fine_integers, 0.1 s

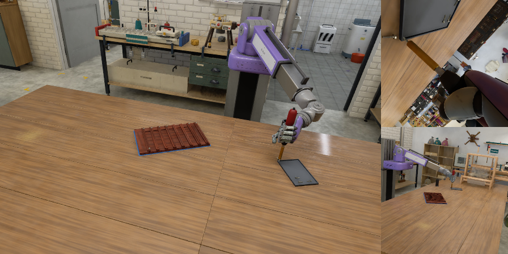R 719 140 132, 26 -96 -11, 94 27 -20, 0, tips 36 64 103, 19 32 74, 5 29 74, -8 26 68, -19 28 66. Base. Camera 1623 38 663, -83 -20 -52, -27 96 5
71865,13960,13205,9540,15370,-11146,0,3589,6397,10255,1949,3168,7364,514,2895,7397,-766,2594,6841,-1938,2783,6580,0,0,0

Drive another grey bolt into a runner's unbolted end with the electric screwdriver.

72253,13996,13696,9546,15361,-11143,0,3415,6592,10177,2094,3084,7046,513,2893,7386,-758,2584,6727,-1702,2878,5075,-8,23,0
